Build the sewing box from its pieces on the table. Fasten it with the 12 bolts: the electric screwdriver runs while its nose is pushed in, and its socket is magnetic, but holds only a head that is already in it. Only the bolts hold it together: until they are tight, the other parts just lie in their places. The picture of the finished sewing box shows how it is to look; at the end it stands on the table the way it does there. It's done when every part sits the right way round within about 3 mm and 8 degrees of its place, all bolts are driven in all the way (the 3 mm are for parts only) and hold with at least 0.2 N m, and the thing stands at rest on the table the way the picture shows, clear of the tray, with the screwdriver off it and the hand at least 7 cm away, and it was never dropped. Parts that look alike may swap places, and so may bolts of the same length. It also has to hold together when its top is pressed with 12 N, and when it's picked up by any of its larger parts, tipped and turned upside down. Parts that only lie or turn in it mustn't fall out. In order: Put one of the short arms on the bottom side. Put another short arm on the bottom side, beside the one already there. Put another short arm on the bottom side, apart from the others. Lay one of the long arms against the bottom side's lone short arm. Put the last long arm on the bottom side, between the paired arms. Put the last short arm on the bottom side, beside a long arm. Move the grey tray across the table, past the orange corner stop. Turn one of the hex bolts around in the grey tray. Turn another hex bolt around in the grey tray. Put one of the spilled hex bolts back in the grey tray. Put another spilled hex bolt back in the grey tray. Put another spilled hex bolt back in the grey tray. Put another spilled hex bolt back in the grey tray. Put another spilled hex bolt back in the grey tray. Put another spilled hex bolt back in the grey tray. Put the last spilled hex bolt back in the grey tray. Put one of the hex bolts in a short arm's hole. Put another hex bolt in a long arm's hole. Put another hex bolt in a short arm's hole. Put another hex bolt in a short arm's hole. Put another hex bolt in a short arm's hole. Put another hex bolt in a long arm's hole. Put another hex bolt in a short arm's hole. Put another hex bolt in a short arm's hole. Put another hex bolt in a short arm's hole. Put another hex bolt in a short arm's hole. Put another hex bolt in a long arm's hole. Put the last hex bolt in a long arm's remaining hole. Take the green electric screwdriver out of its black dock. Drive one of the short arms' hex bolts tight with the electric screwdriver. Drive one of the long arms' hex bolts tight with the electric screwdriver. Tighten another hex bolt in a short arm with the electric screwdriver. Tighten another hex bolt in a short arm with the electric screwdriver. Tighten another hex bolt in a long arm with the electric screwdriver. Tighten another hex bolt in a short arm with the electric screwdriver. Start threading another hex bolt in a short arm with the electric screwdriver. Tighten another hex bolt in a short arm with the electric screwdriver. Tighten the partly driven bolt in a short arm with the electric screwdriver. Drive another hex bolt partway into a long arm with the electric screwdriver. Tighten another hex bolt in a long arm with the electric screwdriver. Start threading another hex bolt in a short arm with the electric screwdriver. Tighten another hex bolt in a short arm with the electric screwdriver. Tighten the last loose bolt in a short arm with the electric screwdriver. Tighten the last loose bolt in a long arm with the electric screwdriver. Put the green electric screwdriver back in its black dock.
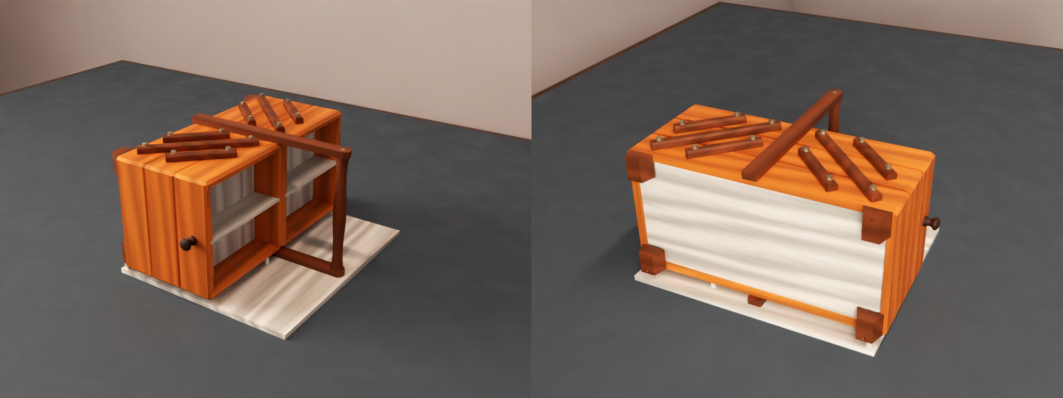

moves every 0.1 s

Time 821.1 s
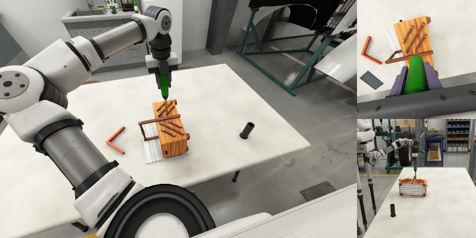C549 R487587373500600500597500526032e432541302 E484549

hold
R501500499
R501501500
R502502500
